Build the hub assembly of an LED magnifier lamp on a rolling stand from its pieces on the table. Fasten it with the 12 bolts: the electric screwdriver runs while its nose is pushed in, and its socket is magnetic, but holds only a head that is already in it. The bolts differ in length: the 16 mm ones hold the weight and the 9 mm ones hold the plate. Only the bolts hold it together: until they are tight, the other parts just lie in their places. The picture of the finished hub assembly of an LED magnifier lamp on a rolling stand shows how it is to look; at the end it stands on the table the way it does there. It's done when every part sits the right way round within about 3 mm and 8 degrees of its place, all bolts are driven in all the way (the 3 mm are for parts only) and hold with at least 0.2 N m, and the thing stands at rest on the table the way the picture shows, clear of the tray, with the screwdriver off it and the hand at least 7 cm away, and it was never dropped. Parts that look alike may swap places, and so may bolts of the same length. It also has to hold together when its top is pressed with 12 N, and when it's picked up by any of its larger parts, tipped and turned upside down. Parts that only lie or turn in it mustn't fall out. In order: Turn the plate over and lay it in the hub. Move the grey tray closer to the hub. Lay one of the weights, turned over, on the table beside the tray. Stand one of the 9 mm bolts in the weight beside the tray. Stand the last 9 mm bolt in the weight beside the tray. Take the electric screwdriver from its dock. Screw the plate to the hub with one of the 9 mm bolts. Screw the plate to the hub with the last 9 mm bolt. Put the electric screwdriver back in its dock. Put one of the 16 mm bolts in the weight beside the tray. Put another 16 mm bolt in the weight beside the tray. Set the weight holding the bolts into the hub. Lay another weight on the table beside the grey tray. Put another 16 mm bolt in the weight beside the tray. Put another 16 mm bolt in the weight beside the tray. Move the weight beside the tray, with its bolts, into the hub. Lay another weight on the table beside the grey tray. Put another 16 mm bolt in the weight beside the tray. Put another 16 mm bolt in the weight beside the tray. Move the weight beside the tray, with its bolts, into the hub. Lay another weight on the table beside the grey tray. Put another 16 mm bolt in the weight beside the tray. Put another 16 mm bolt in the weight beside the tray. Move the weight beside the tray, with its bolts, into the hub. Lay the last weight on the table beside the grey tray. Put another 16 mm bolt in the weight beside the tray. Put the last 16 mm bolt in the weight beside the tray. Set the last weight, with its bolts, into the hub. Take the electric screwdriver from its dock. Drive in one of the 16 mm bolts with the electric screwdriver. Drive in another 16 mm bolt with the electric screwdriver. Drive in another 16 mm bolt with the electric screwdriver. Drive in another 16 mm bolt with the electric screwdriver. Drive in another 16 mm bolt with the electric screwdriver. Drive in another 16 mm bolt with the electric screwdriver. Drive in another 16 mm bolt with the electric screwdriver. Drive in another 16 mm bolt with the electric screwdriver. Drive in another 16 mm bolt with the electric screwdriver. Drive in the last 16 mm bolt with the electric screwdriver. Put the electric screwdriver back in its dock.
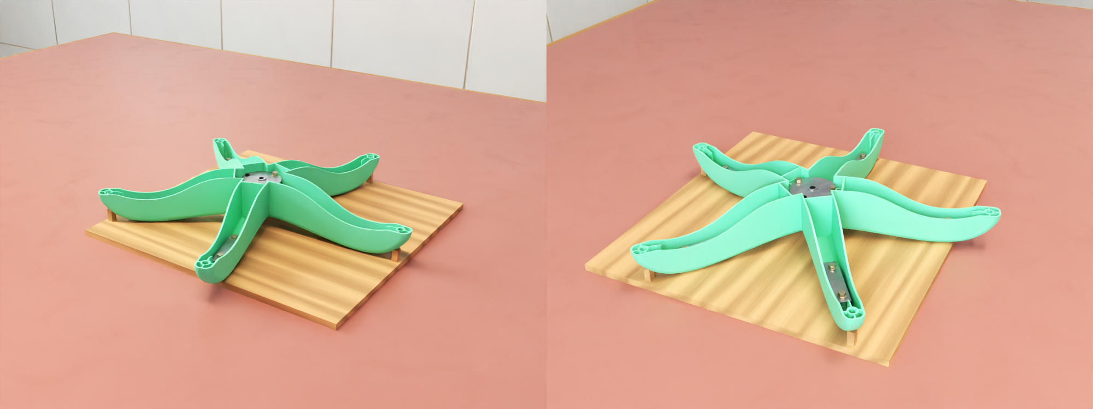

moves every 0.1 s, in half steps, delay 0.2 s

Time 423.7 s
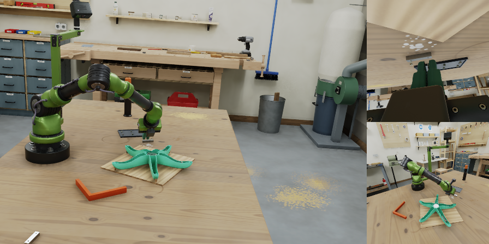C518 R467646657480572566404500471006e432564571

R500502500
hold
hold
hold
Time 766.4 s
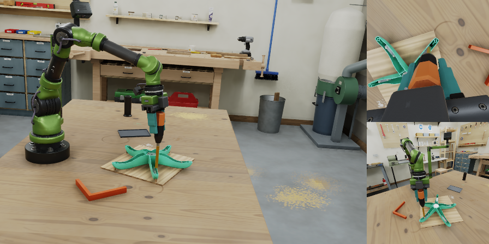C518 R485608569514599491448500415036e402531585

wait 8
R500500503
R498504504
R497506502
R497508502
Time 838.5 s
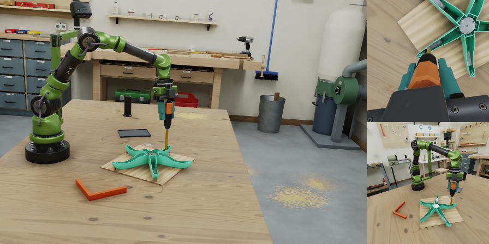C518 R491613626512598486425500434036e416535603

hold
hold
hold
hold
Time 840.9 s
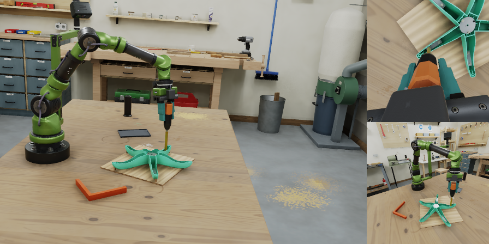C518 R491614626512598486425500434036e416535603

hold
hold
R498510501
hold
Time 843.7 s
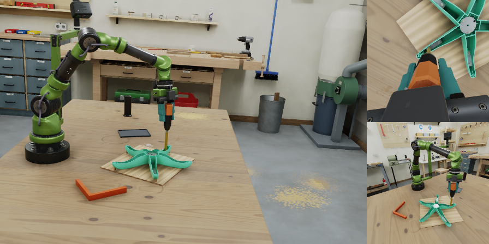C518 R491614626512598486425500433036e416535603

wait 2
R500506500
R499500498
R500498497500498500500
R500500497500494500500
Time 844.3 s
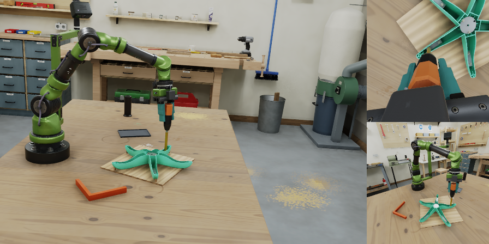C518 R491614626512598486425500434036e416535603

R500498497500492500500
R499496498500494500500
R500492500
R500484500
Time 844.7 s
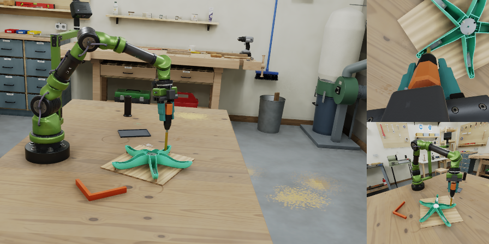C518 R491614626512598488428500431036e416535602

R500482500
R501490502500498500500e501502494
hold
hold
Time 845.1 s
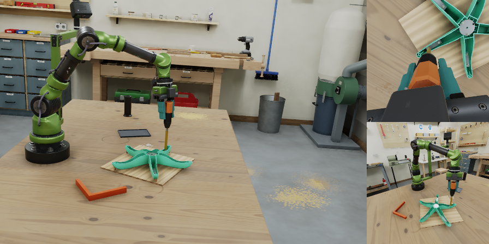C518 R491611625512598487428500430036e415534602

hold
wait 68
R500494500
R500488500
R500476500
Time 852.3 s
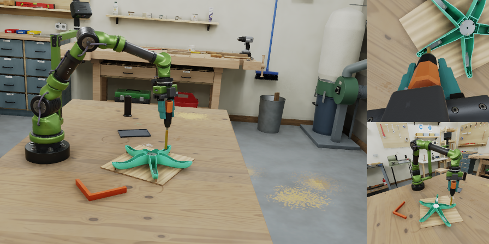C518 R491611626512598488429500430036e415535602

R498464501
R496454508499496498500
R492450519499492498500
R481452534499486498500
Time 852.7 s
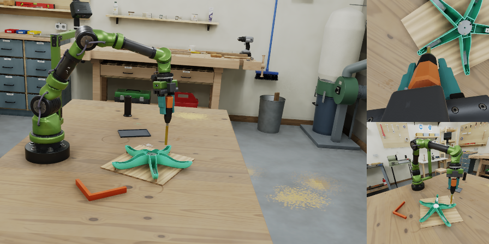C518 R491605626512598488429500429036e414534602

R473458550496478498500
R470468557496474498500
R471478554498474497500
R478486544500480497500
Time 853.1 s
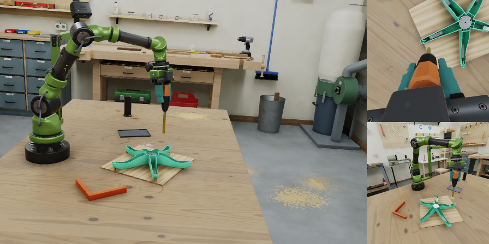C518 R485595636516598488441500419036e408530606

R484490529499488498500
R491496514500494500500
hold
hold
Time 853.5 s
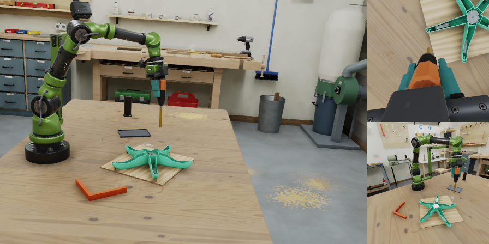C518 R482593643519598489450500413036e406529607

R500498500
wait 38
R498496504499498498500
R496492511499494498500
R490488523499490498500
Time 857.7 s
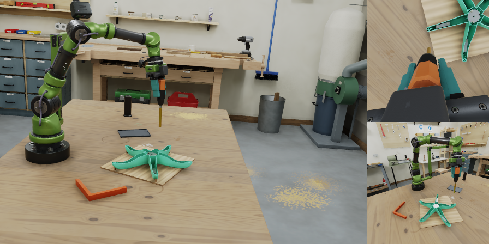C518 R482593643519598489451500413036e406529607

R483480538499482498500
R476476551498476497500
R473478560499472496500
R469480566499470496500
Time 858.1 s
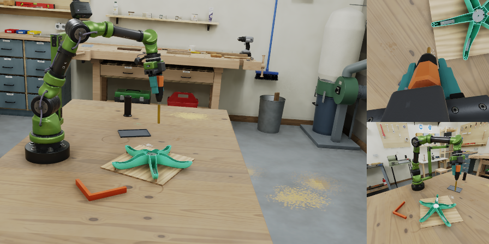C518 R478589651522597491462500407036e404528609

R470480567499470496500
R472482569499470496500e503502510
R470486570499470496500
R471488572501468494500
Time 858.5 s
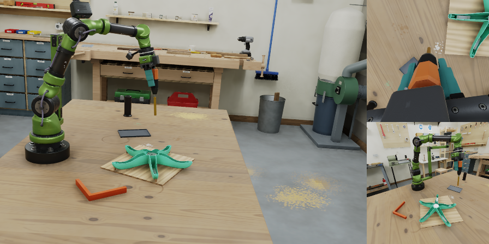C518 R472586664526596495482500402036e402528612

R474488575501468494500
R472490576499470496500
R470492577502470496500
R472494579502470496500
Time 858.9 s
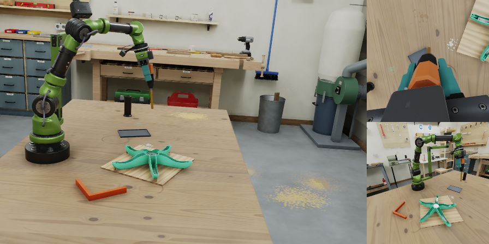C518 R465583683530595502509499400036e405529617

R468494581501468494500
R464496582501468494500
R462498583502470496500
R461500582503472498500e518520537
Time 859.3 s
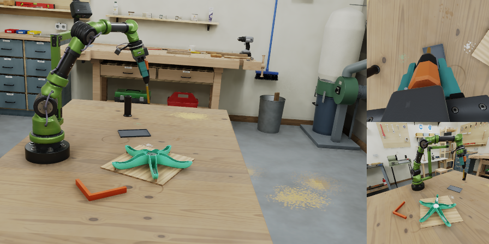C518 R459582699532594509530499405036e407531622

R461502582504472495500
R461502582504472495500
R460502580503472498500
R459504578503472498500
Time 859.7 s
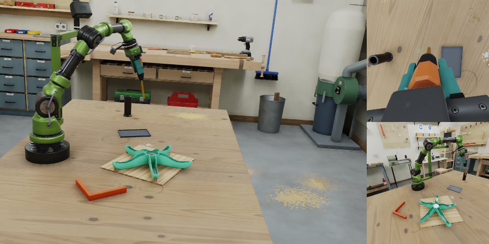C518 R450583717532593518550499413036e410536631

R454506579504472495500
R452508579504474495500
R448510577503476498500
R448512574503476498500
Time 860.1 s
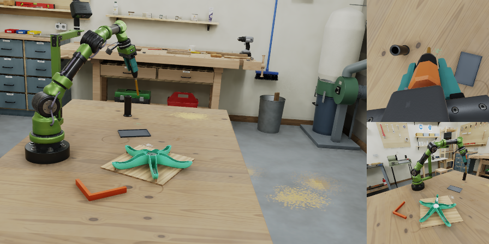C518 R440584735529592526567499426036e410541642

R453516568503478498500
R462520556503482498500
R471522542503486498500
R482524526503492500500
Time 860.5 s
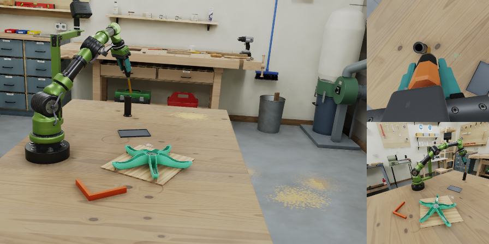C518 R430588750526591532579499439036e407548654

R494524515501496502500e510514507
R500524507
R505520506
R505516506
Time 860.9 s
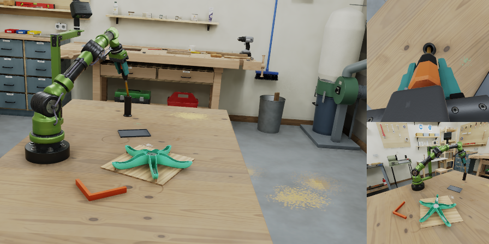C518 R427594756524591535582500443036e407552659

R504510502
R503504500502500499500
R500500500
R500498500
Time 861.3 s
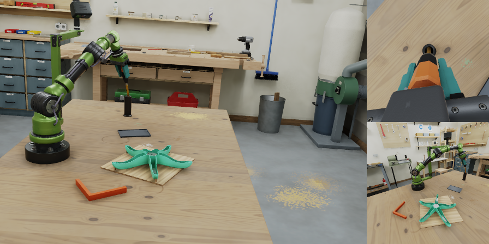C518 R427597757524591535582500443036e408554660

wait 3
R500498500500500500505
R502500503
R505502506
R508506511500500500500
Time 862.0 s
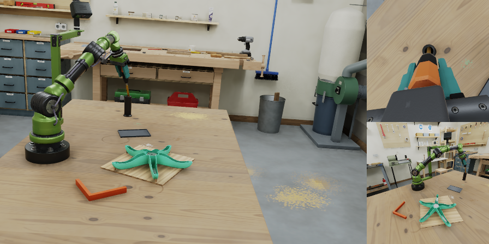C518 R428597757524591535582500443036e408554659

R510510517
R514512522499500498500
R517512522
R514516519
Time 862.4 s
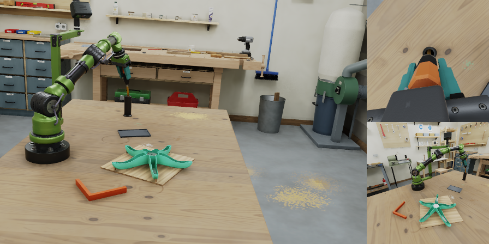C518 R429599759523592533582500443036e407558663

R511518514
R507520510
R505524506
R504526505
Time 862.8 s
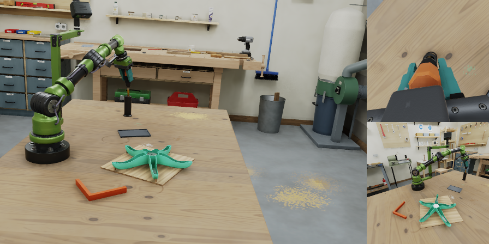C518 R432603763523592533582499443036e405564668

R502526503
R501528502
R501526502
R502524503
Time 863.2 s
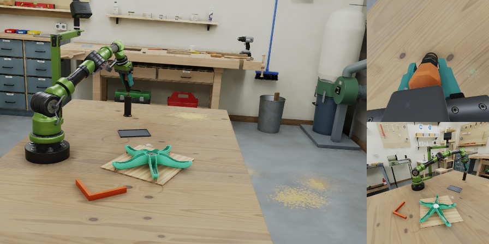C518 R432610763523592533582500443036e407565668

R502520503
R502518503
R502516503
R502512503
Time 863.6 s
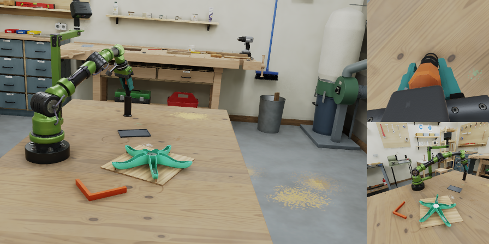C518 R432615763523592533582500443036e409566667

R504504502
R502504503
hold
hold
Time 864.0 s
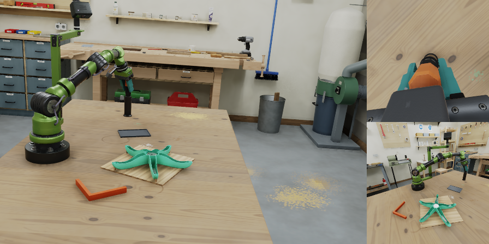C518 R432617764523591533582500443036e409566667

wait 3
R502502503502500499520
hold
hold
R501502502
hold
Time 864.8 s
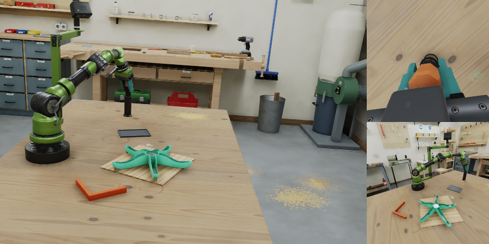C518 R433618764524591533582499443037e409567668

hold
hold
hold
hold
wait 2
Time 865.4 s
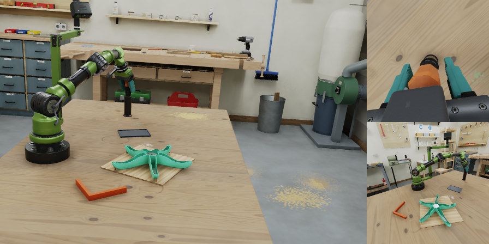C518 R433618764524591534582499443056e409567667

hold
R499498498
R498490497
R495478494
R492462489
R490448487504500499500e503472480
R492438489508500497500
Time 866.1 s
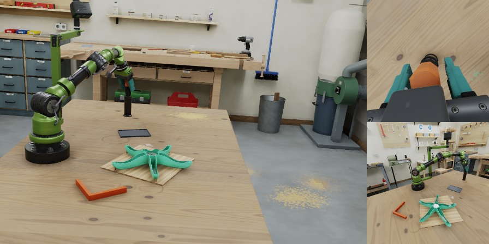C518 R432615763524591534582499443056e409565667

R493436490506500495500
R490438490505500496500
R489446488503500498500
R490462487
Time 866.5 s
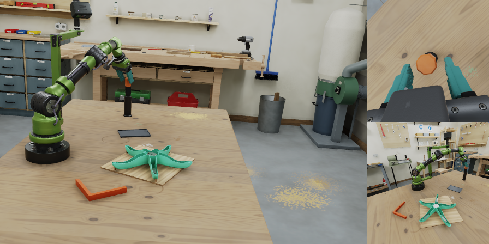C518 R430603761526589537582500443056e409558662

R493478490
hold
R500498500
hold
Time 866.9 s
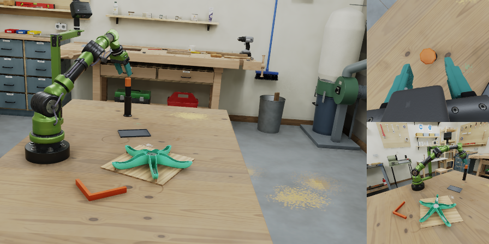C518 R428594758527588539582500443056e407553659

hold
hold
hold
hold
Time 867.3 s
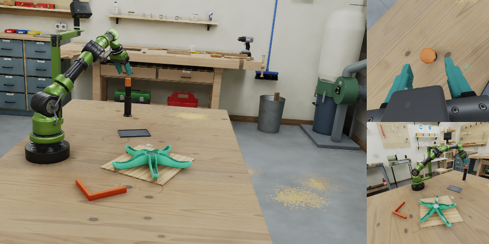C518 R428593758527588539582500443056e407553659

hold
hold
hold
hold
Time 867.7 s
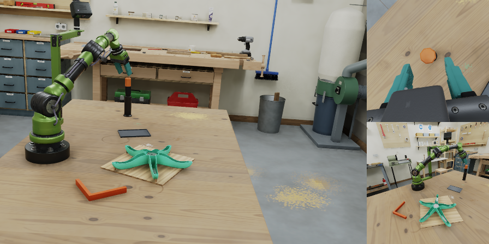C518 R428593758527588539582500443056e407553659

done
